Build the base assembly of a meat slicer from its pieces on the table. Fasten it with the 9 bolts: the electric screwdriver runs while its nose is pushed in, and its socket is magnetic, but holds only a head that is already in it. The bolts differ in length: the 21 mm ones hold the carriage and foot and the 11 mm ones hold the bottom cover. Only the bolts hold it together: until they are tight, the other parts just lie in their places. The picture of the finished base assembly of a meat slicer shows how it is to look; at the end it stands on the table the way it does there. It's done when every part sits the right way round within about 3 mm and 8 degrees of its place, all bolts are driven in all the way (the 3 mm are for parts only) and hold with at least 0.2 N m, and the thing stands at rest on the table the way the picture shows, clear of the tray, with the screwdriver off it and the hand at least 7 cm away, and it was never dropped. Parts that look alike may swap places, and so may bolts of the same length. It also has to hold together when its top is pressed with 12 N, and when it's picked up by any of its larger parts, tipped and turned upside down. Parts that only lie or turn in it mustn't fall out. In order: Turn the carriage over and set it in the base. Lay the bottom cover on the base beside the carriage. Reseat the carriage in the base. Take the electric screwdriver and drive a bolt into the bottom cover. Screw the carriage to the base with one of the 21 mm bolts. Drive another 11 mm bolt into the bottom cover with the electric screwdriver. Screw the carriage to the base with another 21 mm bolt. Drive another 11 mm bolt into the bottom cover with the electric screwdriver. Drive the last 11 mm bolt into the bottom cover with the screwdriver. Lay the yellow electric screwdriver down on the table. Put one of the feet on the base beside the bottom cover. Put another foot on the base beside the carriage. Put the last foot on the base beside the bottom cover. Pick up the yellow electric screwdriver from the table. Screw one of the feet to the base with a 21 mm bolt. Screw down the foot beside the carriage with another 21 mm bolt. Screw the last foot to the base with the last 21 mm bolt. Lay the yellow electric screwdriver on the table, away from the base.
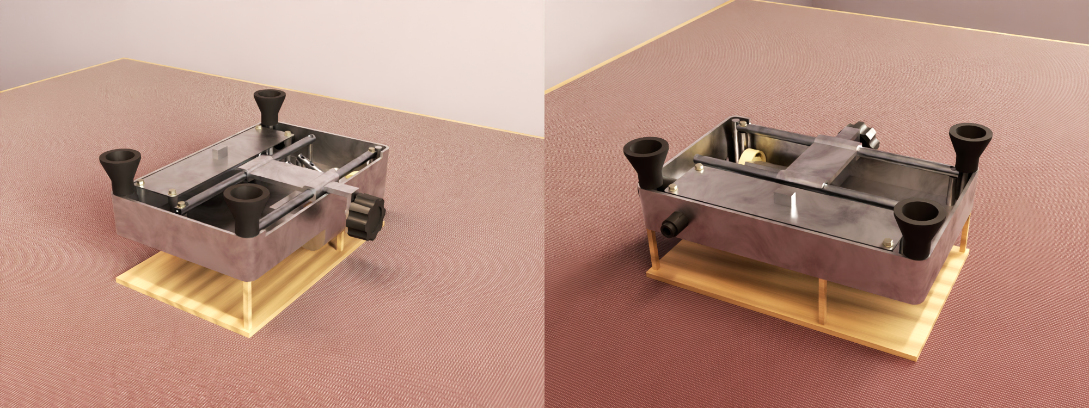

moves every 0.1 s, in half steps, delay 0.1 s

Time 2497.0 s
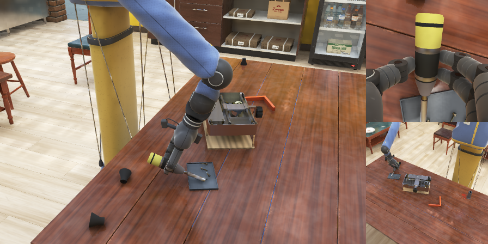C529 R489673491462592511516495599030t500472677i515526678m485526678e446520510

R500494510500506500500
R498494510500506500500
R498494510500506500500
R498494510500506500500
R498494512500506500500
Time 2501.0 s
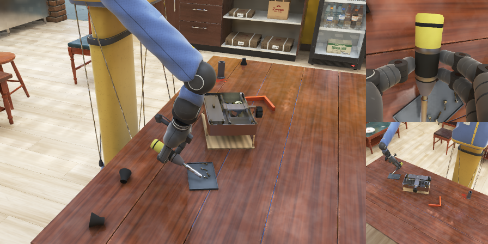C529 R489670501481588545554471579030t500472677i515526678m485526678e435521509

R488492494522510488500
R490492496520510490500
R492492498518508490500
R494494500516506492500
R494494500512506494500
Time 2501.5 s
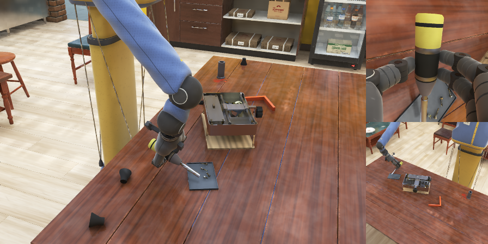C529 R487669499494579561557452567030t500472677i515526678m485526678e435524510

R496492500508506496500
R494492500506504496500
hold
R498496504500500500500
hold
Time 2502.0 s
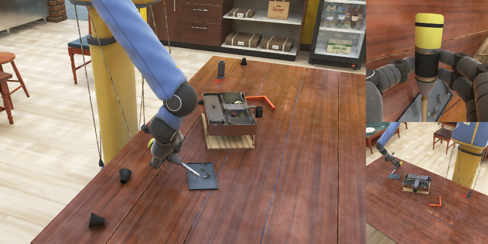C529 R486668499499575566557446562030t500472677i515526678m485526678e436527511

hold
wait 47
R498496504500498500500
R500502502500486500500i500484495e560514507
R504506502500474500500
R510506502500472500500e596512513
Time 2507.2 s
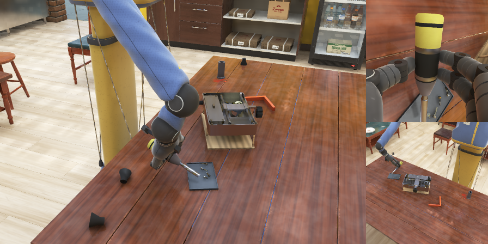C529 R486669499496575566555446564030t500472677i515526678m485526678e440527511

R506506504498476500500
R500504504498484500500
R496506504
R498506504
R500506504
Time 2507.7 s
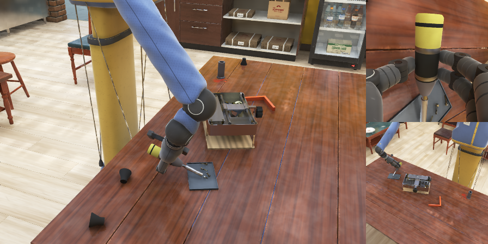C529 R487672498485575564543446573030t500472677i515526678m485526678e452528512

hold
hold
hold
hold
hold
hold
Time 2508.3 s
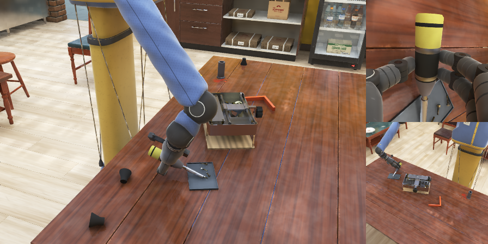C529 R488673498485576564542447573030t500472677i515526678m485526678e454529513

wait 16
R500494504502498502500
R502494504
hold
R500496504
R506496502t500522491
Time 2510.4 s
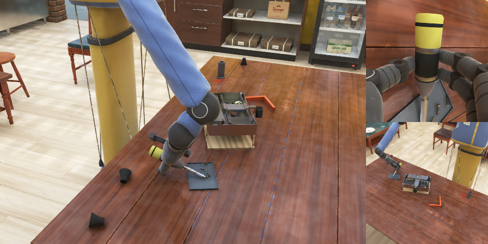C529 R488673498484575564542446573030t500472677i515526678m485526678e456530513

R512494500
R516494500
R516494500
R514494500
R512492500t500522492
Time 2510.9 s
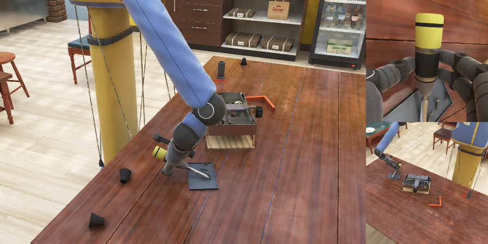C529 R492673497484575564542446573030t500473676i515526678m485526678e461532515

R512492504500502500500
R510494510500506500500
R506496516500512502500
R504498520500516500500
R504496522500516500500
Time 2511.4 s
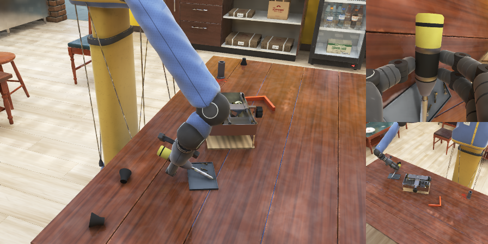C529 R496673498486575565546447571030t500473676i515526678m485526678e461532515

R504496522500516500500
R506496522500516500500
R504494518500518498500
R502492518500518500500
R500494516500518500500
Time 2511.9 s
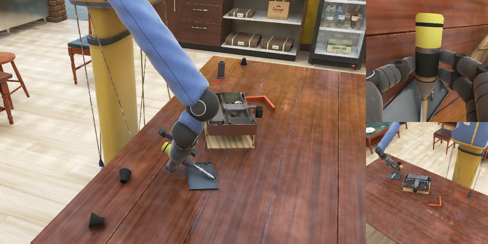C529 R498674502497575566556447563030t500473676i515526678m485526678e448531512

R504496518500516498500
R504496518500516498500
R506496518500518500500
R506494516500518500500
R508494516500518500500
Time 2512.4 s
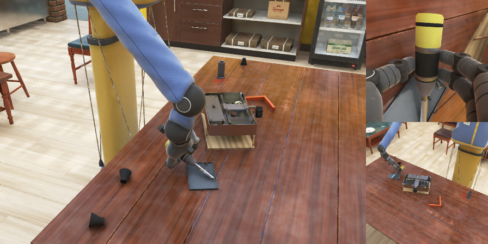C529 R500674506507575566565447554030t500473676i515526678m485526678e436530511

R508494516500518500500
R510494514502518498500
R510496512502518498500
R510494512500518500500
R510494512500518500500
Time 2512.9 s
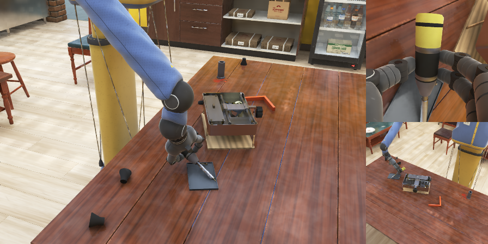C529 R503674510517575564573447542030t500473676i515526678m485526678e426530511

R510494512500518500500i500483494
R512492510500520498500
R514492506500520498500
R512494502500518500500
R514496502500518500500
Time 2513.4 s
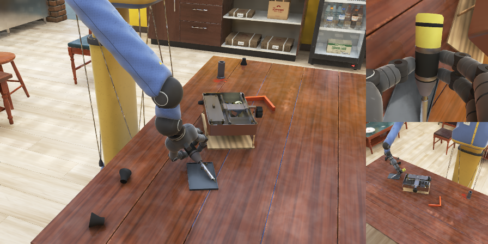C529 R507673512528575560579447529030t500473676i515526678m485526678e417528512

R514496500500518498500
R512496498500516498500
R512494498500514500500
R512494496500512500500
R510496494500510498500
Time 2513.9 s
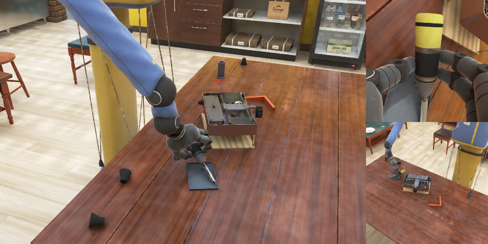C529 R512673511536575556583447517030t500473676i515526678m485526678e413528512

R506496494500508500500
R506494492
R504494494
R502496496
hold
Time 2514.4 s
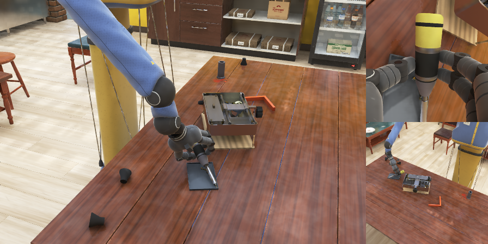C529 R514673509539575554584447512030t500473676i515526678m485526678e413528512

hold
hold
hold
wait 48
R500496502496500502500
R500498504490496508500
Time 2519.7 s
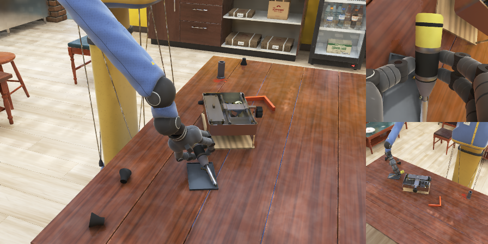C529 R514674508539575554584447512030t500473676i515526678m485526678e413529512

R500498506486492514500
R502500506486492516500
R502500504488492518500
R502496504488492518500
R502494502490492518500
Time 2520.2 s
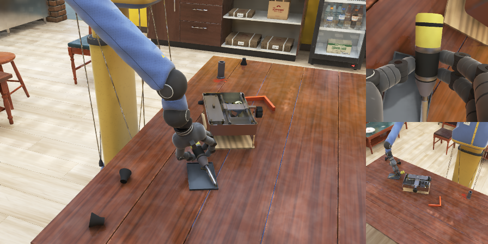C529 R514675509528584547588459522030t500473676i515526678m485526678e417528512

R502494502492492520500
R502494504492492520500
R502494504492492520500
R502494504492492520500
R504494504490492520500e558510502
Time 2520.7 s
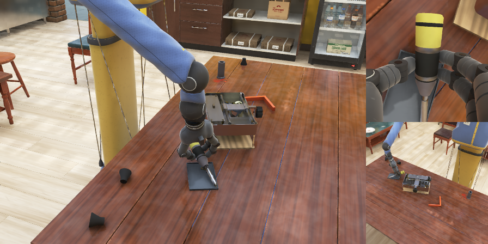C529 R515675509510590542592476531030t500473676i515526678m485526678e426529511

R504494504490492520500
R504494504492492520500
R502496504492494520500
R502494504490494520500
R504494504490492520500
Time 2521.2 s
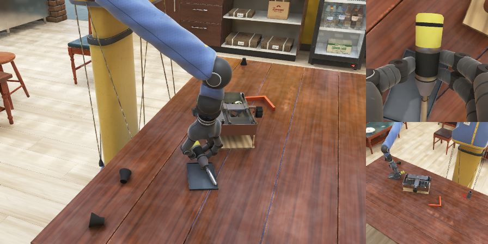C529 R515675509492593535593494538030t500473676i515526678m485526678e438531512

R504494506492492520500e572510509
R502494506492492520500e576502509
R504494506492492520500e580496509
R504494506492492520500e582496511
R502494504490492520500e584496515
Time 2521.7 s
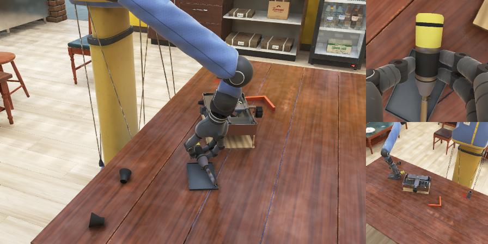C529 R516675509473593527589513543030t500473676i515526678m485526678e454531513

R502494502492494514500
R500494502496496508500
hold
hold
hold
